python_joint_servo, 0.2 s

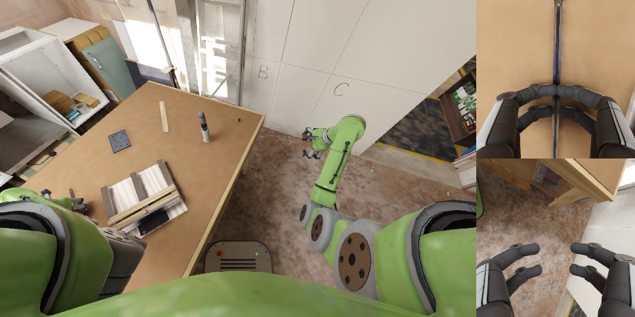R joints 23 25 -10 113 70 -138 38, 561 -320 902, 40 14 -91, 92 -2 40, 42, tips 18 -29 131, 18 29 131, -18 28 130, -18 -28 130. L joints 71 25 41 17 31 -87 83, 292 731 762, 13 11 -99, 64 -77 0, 0, tips 18 7 130, 18 -5 130, -18 -10 130, -18 12 130. Torso joints 692. Base. Head 0 58. Camera 102 1 1525, 53 0 -85, 0 -100 0
right.servo_j([0.396, 0.434, -0.175, 1.971, 1.224, -2.413, 0.659])
right.gripper.move(0.042)
right.move_thumb(0.018, -0.029, 0.131)
right.move_index(0.018, 0.029, 0.131)
right.move_middle(-0.018, 0.028, 0.130)
right.move_ring(-0.018, -0.028, 0.130)
left.servo_j([1.231, 0.428, 0.712, 0.292, 0.534, -1.525, 1.456])
left.gripper.move(0.000)
left.move_thumb(0.018, 0.007, 0.130)
left.move_index(0.018, -0.005, 0.130)
left.move_middle(-0.018, -0.010, 0.130)
left.move_ring(-0.018, 0.012, 0.130)
torso.move(0.692)
base.move(0.000, 0.000, 0.000)
head.move(0.000, 1.011)

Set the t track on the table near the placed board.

right.servo_j([0.396, 0.434, -0.175, 1.971, 1.225, -2.413, 0.660])
right.move_middle(-0.018, 0.029, 0.130)
right.move_ring(-0.018, -0.029, 0.130)
left.servo_j([1.232, 0.420, 0.725, 0.294, 0.538, -1.533, 1.459])
left.gripper.move(0.001)
left.move_thumb(0.018, 0.005, 0.128)
left.move_index(0.018, -0.001, 0.128)
left.move_middle(-0.018, -0.005, 0.128)
left.move_ring(-0.018, 0.007, 0.128)
